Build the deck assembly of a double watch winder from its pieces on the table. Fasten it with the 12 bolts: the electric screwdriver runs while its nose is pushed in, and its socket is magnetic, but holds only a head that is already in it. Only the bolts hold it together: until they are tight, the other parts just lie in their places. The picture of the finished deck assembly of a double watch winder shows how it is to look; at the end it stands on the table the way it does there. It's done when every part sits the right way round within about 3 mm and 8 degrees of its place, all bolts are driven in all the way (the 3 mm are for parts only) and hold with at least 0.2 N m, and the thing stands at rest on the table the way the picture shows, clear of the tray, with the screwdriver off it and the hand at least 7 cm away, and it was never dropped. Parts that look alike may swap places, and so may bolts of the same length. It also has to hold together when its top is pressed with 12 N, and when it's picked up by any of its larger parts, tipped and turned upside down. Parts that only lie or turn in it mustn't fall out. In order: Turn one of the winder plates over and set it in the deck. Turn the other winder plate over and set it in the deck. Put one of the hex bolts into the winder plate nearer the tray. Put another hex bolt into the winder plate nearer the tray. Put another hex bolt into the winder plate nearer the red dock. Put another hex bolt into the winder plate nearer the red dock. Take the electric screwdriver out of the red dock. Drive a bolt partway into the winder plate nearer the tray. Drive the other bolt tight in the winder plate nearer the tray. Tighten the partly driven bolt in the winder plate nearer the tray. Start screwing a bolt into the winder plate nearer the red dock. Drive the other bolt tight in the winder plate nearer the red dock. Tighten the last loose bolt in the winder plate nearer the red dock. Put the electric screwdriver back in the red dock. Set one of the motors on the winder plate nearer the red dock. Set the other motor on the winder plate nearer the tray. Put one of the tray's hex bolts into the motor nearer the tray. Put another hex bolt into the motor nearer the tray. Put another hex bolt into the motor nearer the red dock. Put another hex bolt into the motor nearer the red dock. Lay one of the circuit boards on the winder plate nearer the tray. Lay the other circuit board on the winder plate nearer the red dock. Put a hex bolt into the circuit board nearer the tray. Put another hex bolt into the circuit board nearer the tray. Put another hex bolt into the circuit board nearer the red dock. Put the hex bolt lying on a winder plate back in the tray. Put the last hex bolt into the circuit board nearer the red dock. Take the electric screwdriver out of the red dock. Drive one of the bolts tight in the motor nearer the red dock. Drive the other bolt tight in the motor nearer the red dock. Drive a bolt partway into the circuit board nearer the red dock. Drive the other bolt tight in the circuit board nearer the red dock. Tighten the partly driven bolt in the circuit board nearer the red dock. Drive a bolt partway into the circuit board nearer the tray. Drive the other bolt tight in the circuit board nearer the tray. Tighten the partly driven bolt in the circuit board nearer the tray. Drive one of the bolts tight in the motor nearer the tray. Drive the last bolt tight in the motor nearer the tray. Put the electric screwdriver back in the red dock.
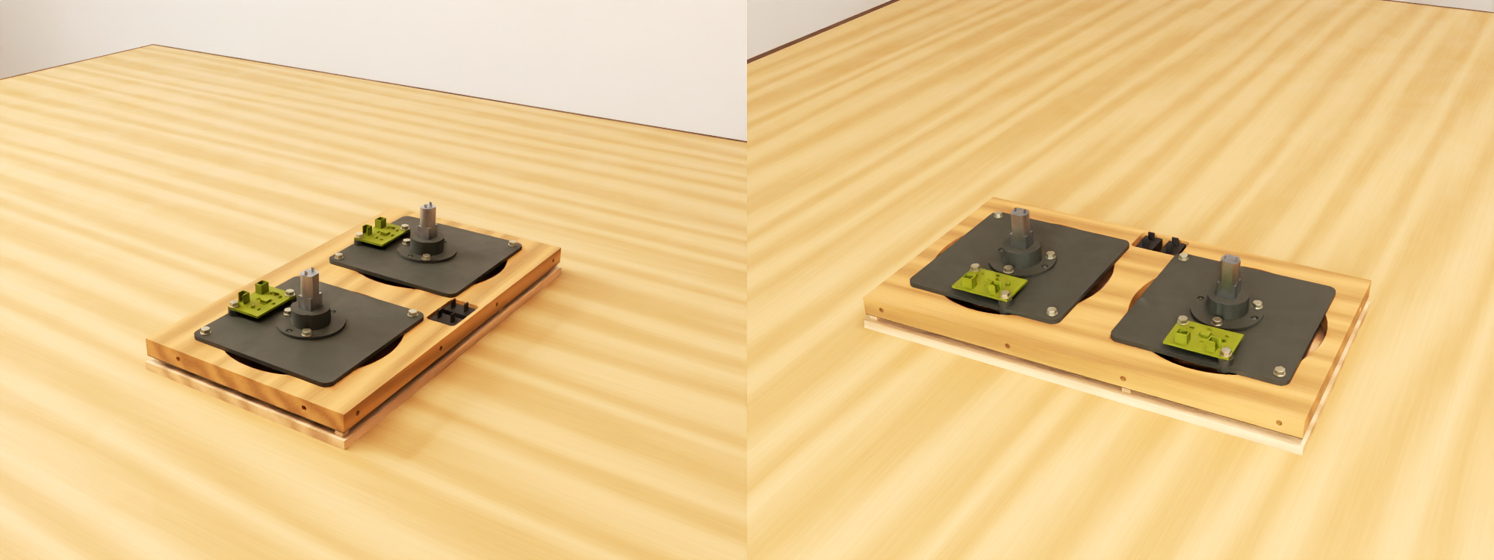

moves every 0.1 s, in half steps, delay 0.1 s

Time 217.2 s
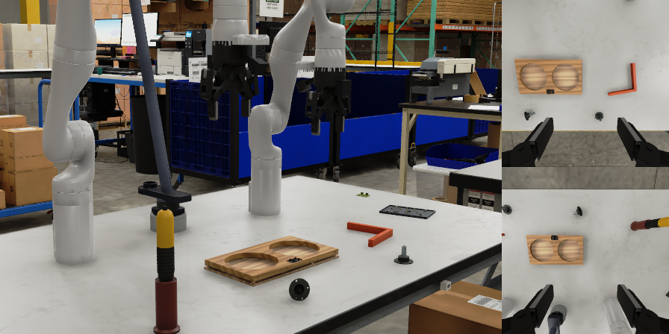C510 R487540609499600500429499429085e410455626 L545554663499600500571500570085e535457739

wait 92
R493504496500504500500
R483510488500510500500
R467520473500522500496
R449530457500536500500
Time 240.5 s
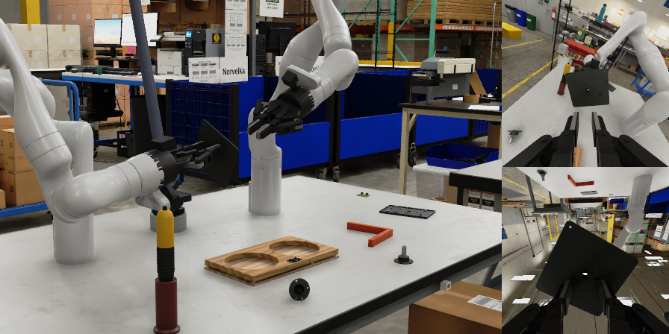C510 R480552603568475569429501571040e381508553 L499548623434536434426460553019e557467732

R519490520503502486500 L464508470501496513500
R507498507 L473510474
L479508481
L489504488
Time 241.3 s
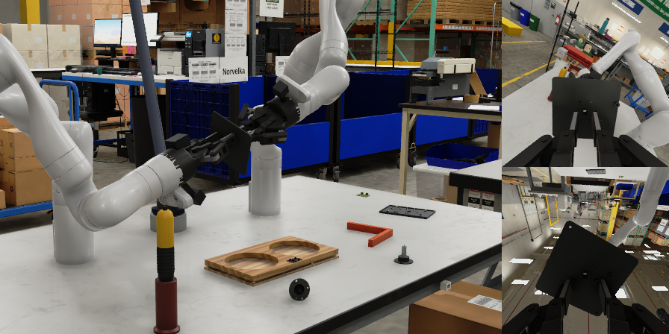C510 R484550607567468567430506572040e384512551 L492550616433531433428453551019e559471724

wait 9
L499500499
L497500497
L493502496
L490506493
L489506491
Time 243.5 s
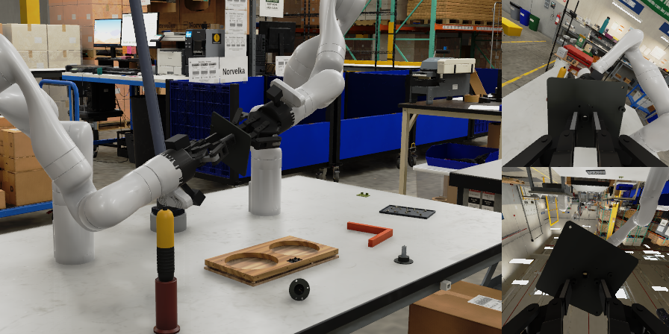C510 R483550607567468567431506572040e383512551 L488552613433531433428453551019e560473720

L499500499501500499490
L496500498500500500481
hold
L496500498
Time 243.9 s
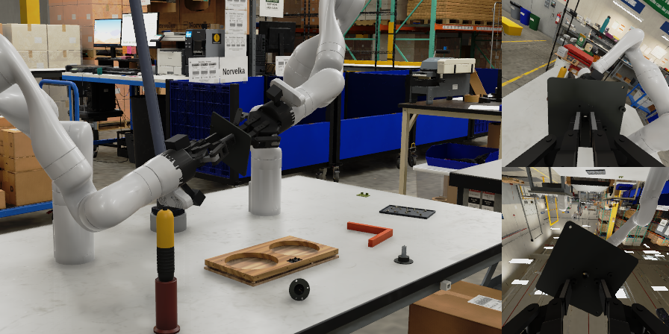C510 R483550607567468567431506572040e383512551 L488552613433531433428453550011e559473720

hold
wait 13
R503498503501500499514
R503498503501500499510
hold
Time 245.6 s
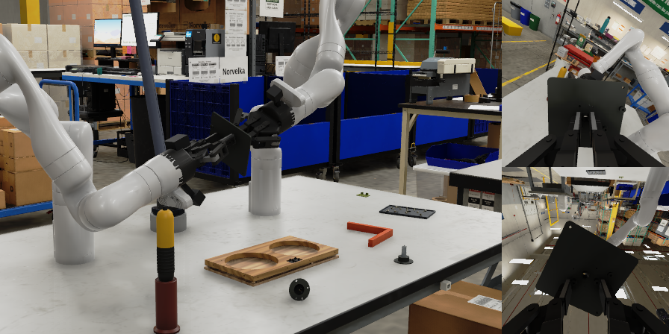C510 R484550607567468567431506572047e384512551 L488553613433531433428453550011e559473720

hold
hold
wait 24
R499500499
R494500497 L499498501
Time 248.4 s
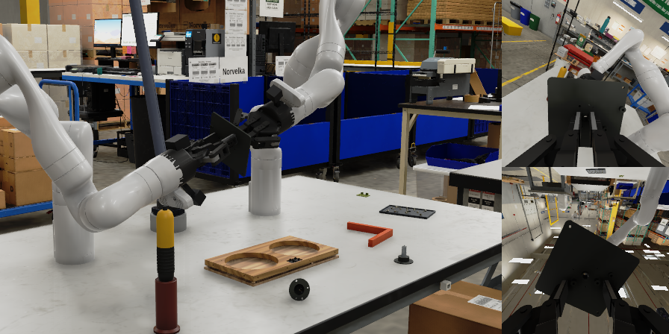C510 R484550607567468567431506572050e384512551 L488553613433531433428453550011e559473720

R485504487 L503498503
R474510475500500503500 L508496506
R459520467501498510500 L512496510501500499500
R445528467505496520500 L515500516502502496500
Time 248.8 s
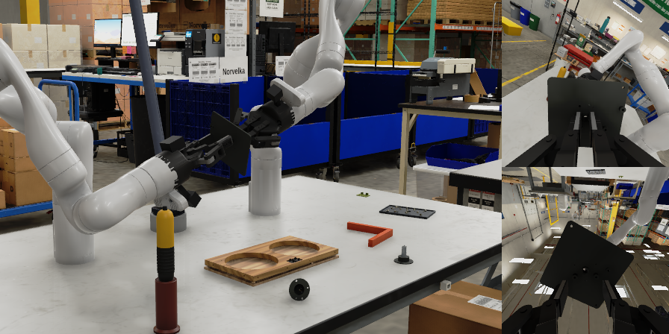C510 R479551603567469567430505572050e379512552 L489552613433531433428453550011e559472722

R435528468509494533500e481454526 L516514518506504486500
R432526473513490546500 L515532516511504476500e450472508
R430524478514490553500 L511548515515506469500e424466497
R424528477515492557500 L511562515520506463500e408468487
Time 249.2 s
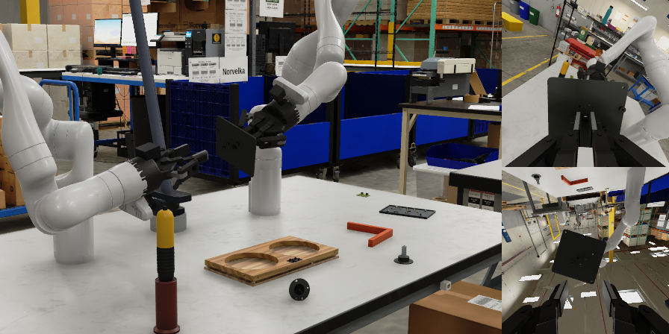C510 R465557597570482569429480567050e375500559 L492557617435543437424459550011e550467723

R422530477516494559500 L512570513523508457500e400474478
R424530477516498559500 L511568512523510457500e401482472
R429528479516500559500 L509564513523510460500e401490470
R426530479515504560500 L507564513523510460500e401498464
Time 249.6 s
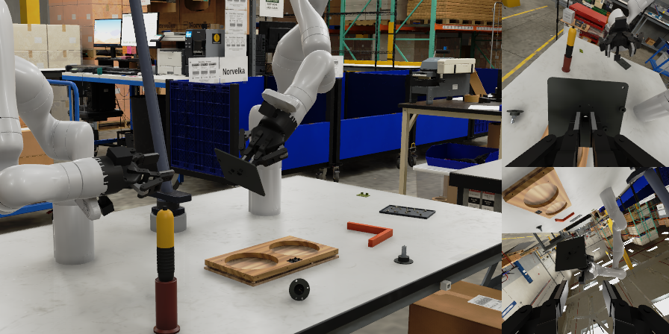C510 R447565592572507569448440560050e375488568 L495573620450572452417476551011e530464717

R420534479516508561500 L505568512524512458500e402508457
R419534477518510563500 L505570512527514459500e404518450
R421532480515512560500 L507570513528514460500
R426530482514514556500 L505568512528516460500
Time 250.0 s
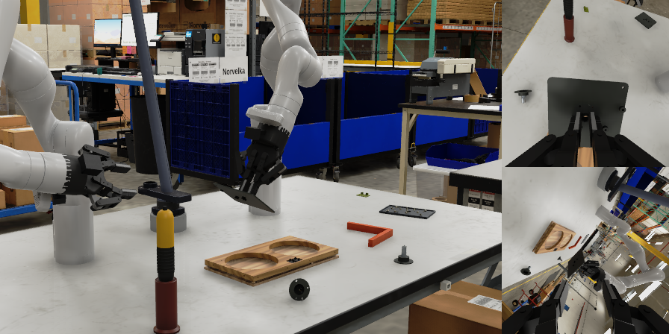C510 R432571587569527567480418554050e377480576 L496586623467589468417489555011e512467707

R421534480513520559500 L508574512530518459500
R414536479513524564500 L508584514534518457500
R409536476512528566500 L508586514530516464500
R408534474512534566500 L504578510521512475500e441560443
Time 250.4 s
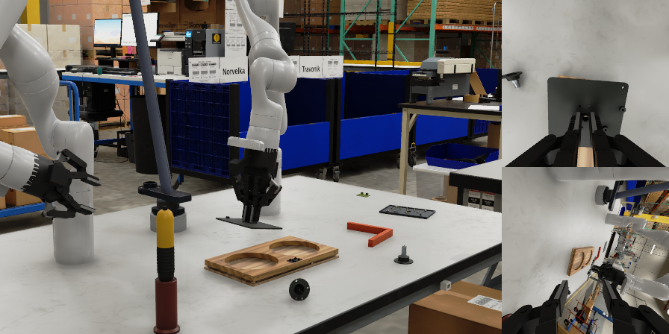C510 R414579583563550560526414544050e380475582 L498601625492599492423499564011e496478693

R406534473510538564500 L503562506510506488500
R406534473508542561500 L498546504504502496500
R406536473506544560500 L500528500
R403534472502548558500 L499514501
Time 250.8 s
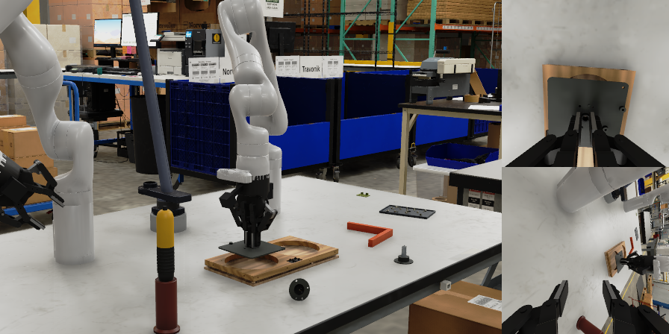C510 R394586578551571548572434522050e383471586 L499613626500600499426500567011e492485687

R405534474499550555500
R405534474498554554500 L500502500
R408536474495556551500 L500500500
R405536474493558548500e522494506
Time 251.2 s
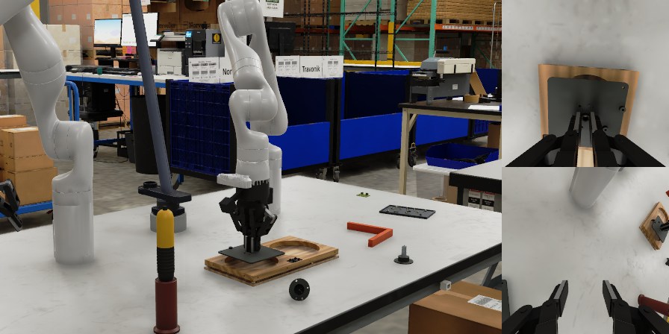C510 R373594572535588532594467488050e386469589 L499615626500600499426500567011e492485687

R403536472489560543500
R403536472484560542500
R406536475483560538500
R410534474482560533500
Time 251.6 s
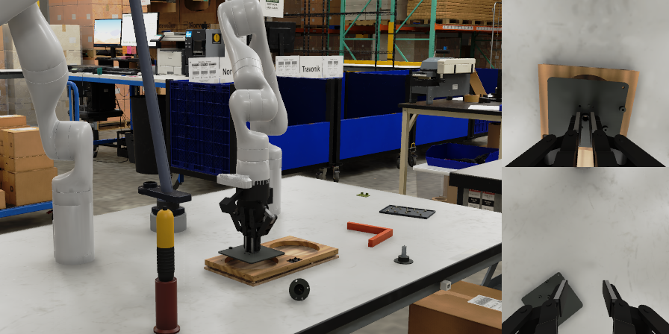C510 R352601567516598513585493448050e387469588 L499615627500600499426500567011e492485687

R426536479483550529500
R450534487488532519500
R475530493494516511500
R490520495497508506500
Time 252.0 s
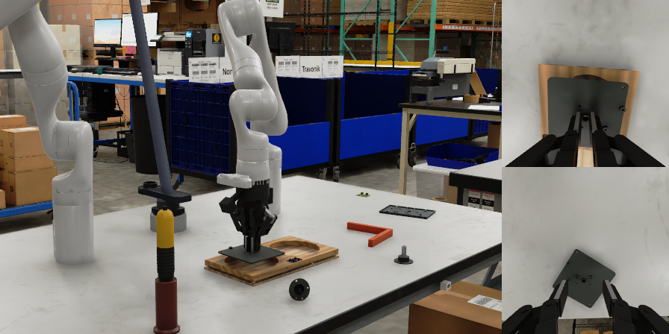C510 R338609563502600501565499424050e386471585 L499614627500600499426500567011e492485687

R501512499
hold
hold
hold
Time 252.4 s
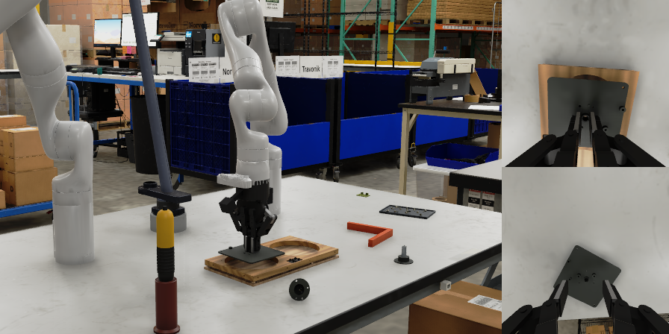C510 R337611563500600500564500423050e386472584 L499615627500600499426500567011e492485687

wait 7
L500502500
L500504500
L500508503
L500512503
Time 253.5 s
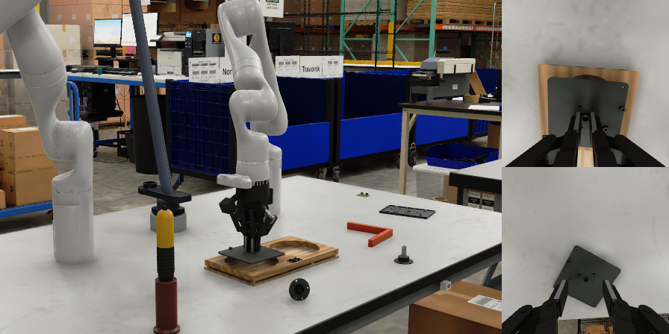C510 R337611563500600500564500423050e386472584 L499615627500600499426500567011e492485687

L501512501
L501512501501498499500
L500508500
L497508500
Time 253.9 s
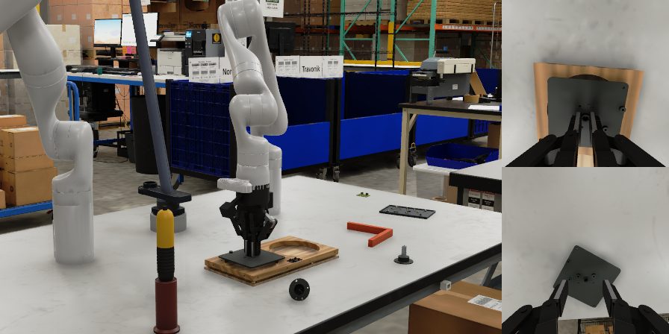C510 R337611563500600500564500423050e386472584 L499618627500600500425500566011e491487685

L499506499
hold
hold
hold
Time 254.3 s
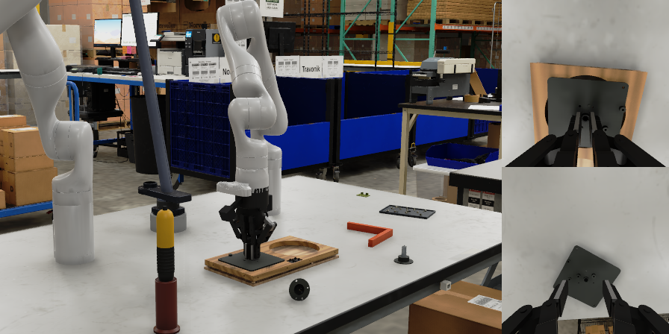C510 R337611563500600500564500423050e386472584 L499619627501600500425500566011e491487685

L500500500
hold
hold
hold
hold
hold
hold
hold
L500498500
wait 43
L500500500500500500514
L500500500500500500508
hold
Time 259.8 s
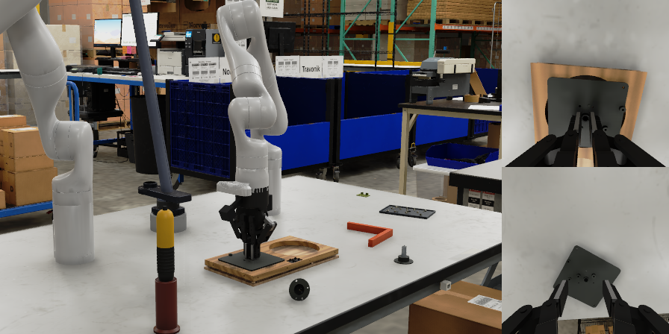C510 R337611563500600500564500423050e386472584 L499619627501600500425500566015e491487685

hold
hold
R499504499 L500498500
R499510499 L501496501
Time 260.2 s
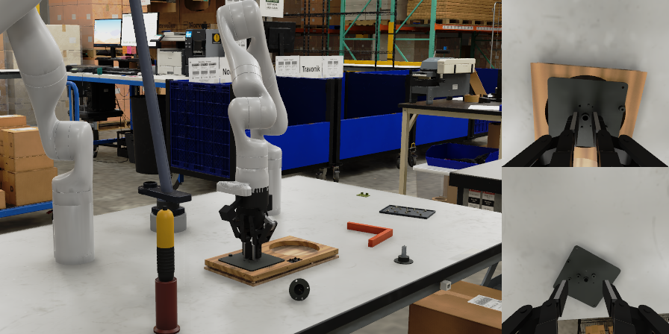C510 R337611563500600500564500423050e386472584 L499619627501600500425500566019e491487685

R497522500 L500486500
R496534498499498499500 L500476500
R496542498 L500466500
R497540497 L500458500
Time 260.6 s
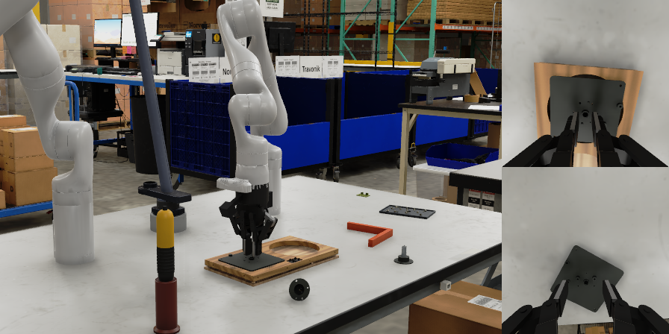C510 R337618563501600500565499424050e382475580 L499614627501600500425500566019e492485687

R497534497 L500460500
R499526499 L500472500
R501518501 L500486500
R501512501
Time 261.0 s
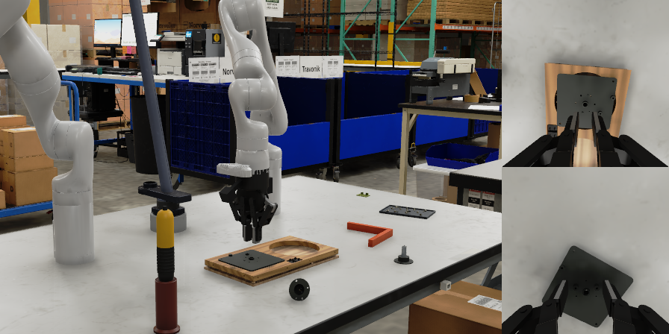C510 R336623562501600500565499424050e379479577 L499608627500600500425500566019e492482690

R499508501
R500504500
hold
R500500500499500501460
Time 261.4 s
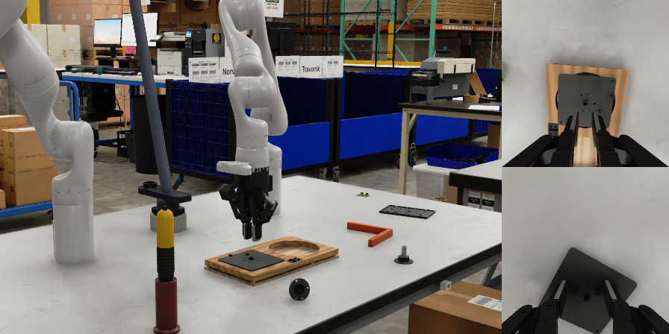C510 R336625562501600500565499424050e378479576 L499607627501600500425500566019e492482690

R500500500500500500490
R500500500500500500490
R500504500500500500490
R500502500500500500490
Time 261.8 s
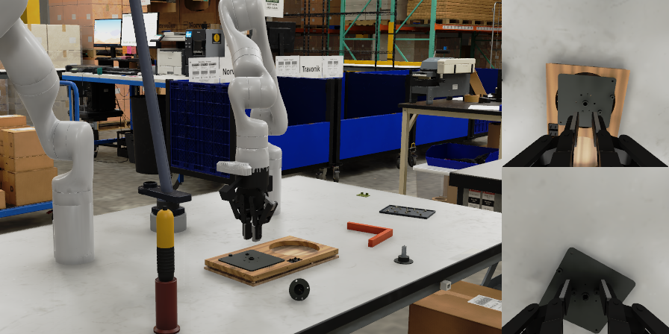C510 R336624562500600499565499424040e379479577 L499608627501600500425500566019e492482690

R500502500500500500490
hold
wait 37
R500500500 L501498501499500501500
R500496500 L503494503497500503500e501490510
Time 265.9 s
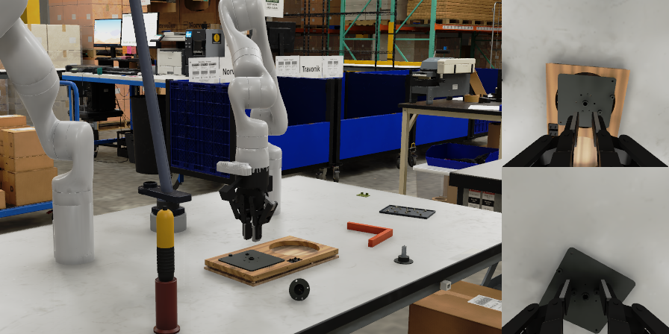C510 R336624562500600499565499424040e379479577 L499608627500600500425500566019e492482690

R500482500 L505488506493500507500
R500462500 L505482509488500511500
R511452506503498497500 L509476513485498514500
R533452515509496492500 L511472515484498515500
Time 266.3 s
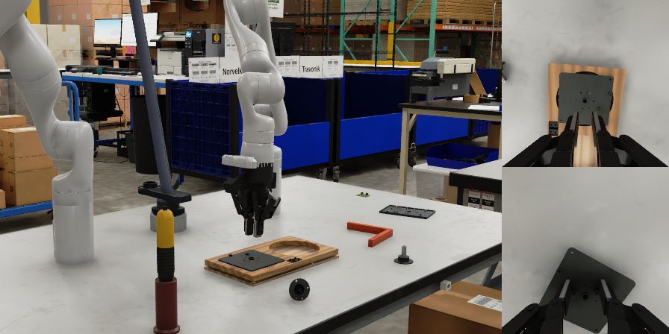C510 R337618563501600499565499424040e382475581 L500604629493599492425500566019e498476696

R556456525515492486500e541484514 L509472513485498516500
R575462534519490482500 L509474513485498516500
R588472541521488478500 L509474513485498516500
R590476541521488475500 L509474513487498515500
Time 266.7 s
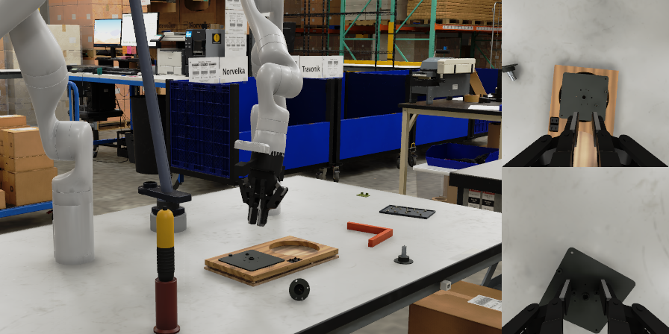C510 R352609570513599511570499429040e390472584 L502598632482596481424499565019e508469704

R591478539521488475500 L509478513488498514500
R591476539521488475500 L508478512488498514500
R592476540519488474500 L508478512488500514500
R593474542519488474500 L507480510488500514500
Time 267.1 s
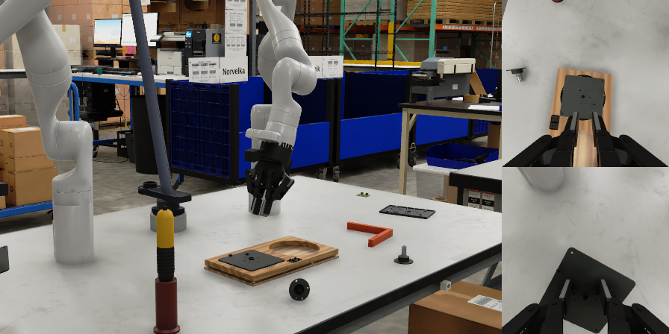C510 R371604578528592527576496435040e393471585 L504594634473592472424497564019e517465711

R595472543519490474500 L507482510490498512500
R594472549518490472500 L507480510490498512500
R592472549518490470500 L507480510490500512500
R589474543517490471500 L508482509490500512500
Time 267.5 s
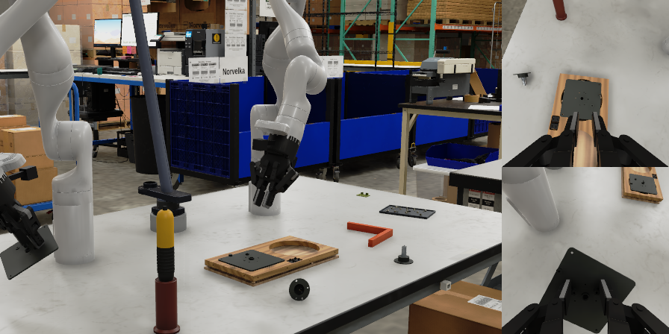C510 R392598588542581541579489440040e395470586 L505589636465587465423495564019e524462717

R588476541518492472500 L507482510491498511500
R589476543517492471500e512516478 L507480510491498511500
R592474543517492471500 L504482510490500512500
R592474543517492471500 L508482509490500512500
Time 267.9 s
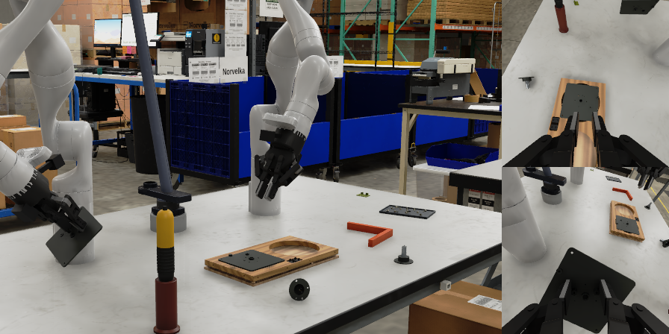C510 R411593597554565553580480444040e397473583 L507585639459581458423494564019e530461722

R592474543515494469500 L507480510490500512500
R589474540514496471500 L508482512490498512500
R589472543514496471500 L507482510490498512500
R588472541515496469500 L510480510488500514500
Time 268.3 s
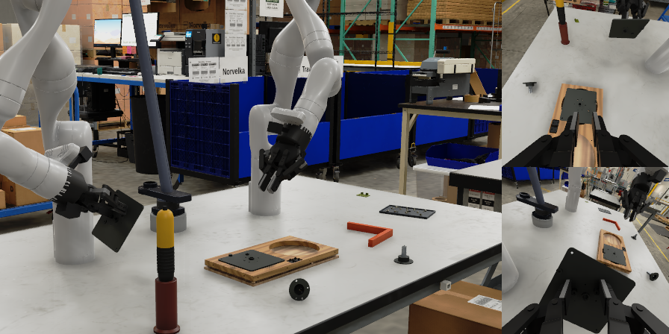C510 R431587606563546562577469445040e400476578 L508581641453574452423492563019e535461726

R589472540515496469500 L508476512487500515500
R592472540512498469500 L509478513488500517500
R593474542512498469500 L508476512488500517500
R590476541512500469500 L511474515487498518500e522504506
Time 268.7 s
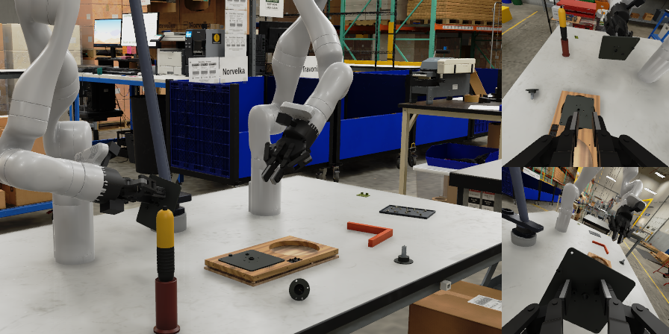C510 R450581615569525568571458444040e406483572 L510576643445563445424490564019e540461730

R590476544514500471500 L511472515484500518500
R590474544514500471500 L514472515484500518500
R590472544514502468500 L512472516485500519500
R590472541512504469500 L512472516485500519500
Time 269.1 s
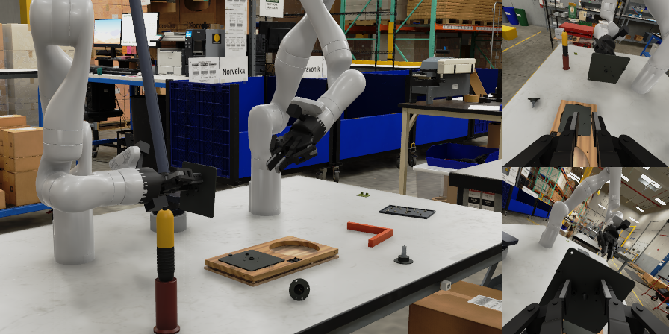C510 R470575625571502571561448440040e415494564 L513570647439549438425487565019e545462732

R589474540514504471500e563566471 L509472516485500519500
R588474539514502471500 L508474512485500519500
R586476537514504471500 L500482503488500517500
R582476535512506472500 L489492491492500512500
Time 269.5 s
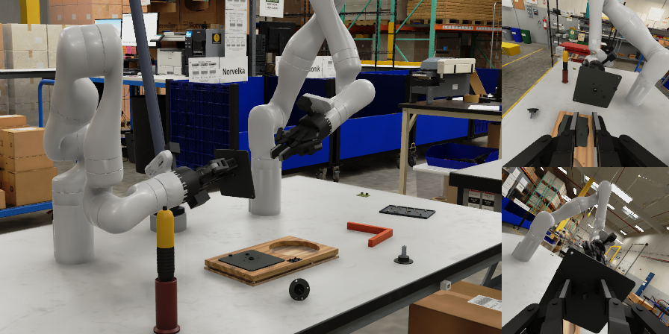C510 R489569633569480569549442434040e429508559 L515564649434535433426485566019e553465732

R567480528509506478500 L478502482496500507500
R543488517508504485500 L475508479
R521496508 L479510481
R508500503 L486506488
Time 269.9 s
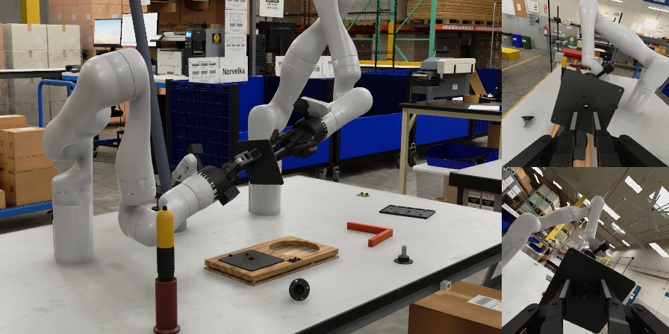C510 R499566637567467566540441430040e437517558 L510565645433531433427484566019e555468728

L495504494
hold
hold
hold
hold
